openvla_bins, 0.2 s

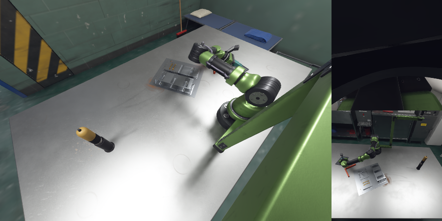R 530 -321 798, 90 37 23, 21 -83 51, 6. Camera 531, 0 -52 -85

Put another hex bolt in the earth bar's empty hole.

127 127 127 128 127 128 9
